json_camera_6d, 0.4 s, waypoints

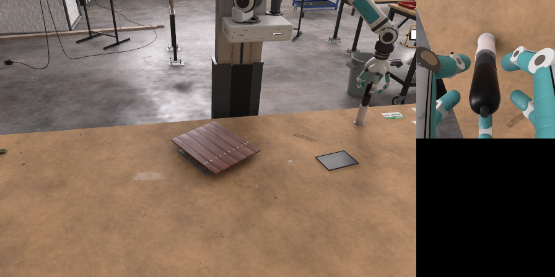R 758 -237 1539, -3 81 59, -79 34 -51, 65, tips 0 -41 146, 39 -13 146, 24 33 146, -24 33 146, -39 -13 146. Base. Camera 864, 0 -83 -56
{"arm": {"position": [0.758, -0.237, 1.539], "rotation": [0.610, 0.479, -0.631, -0.792, 0.340, -0.507], "gripper": 0.065, "thumb": [0.000, -0.041, 0.146], "index": [0.039, -0.013, 0.146], "middle": [0.024, 0.033, 0.146], "ring": [-0.024, 0.033, 0.146], "little": [-0.039, -0.013, 0.146]}, "base": [0.000, 0.000, 0.000]}

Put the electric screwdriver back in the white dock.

{"arm": {"position": [0.756, -0.292, 1.499], "rotation": [0.608, 0.485, -0.628, -0.793, 0.335, -0.509], "gripper": 0.065, "thumb": [0.000, -0.041, 0.146], "index": [0.039, -0.013, 0.146], "middle": [0.024, 0.033, 0.146], "ring": [-0.024, 0.033, 0.146], "little": [-0.039, -0.013, 0.146]}, "base": [0.000, 0.000, 0.000]}
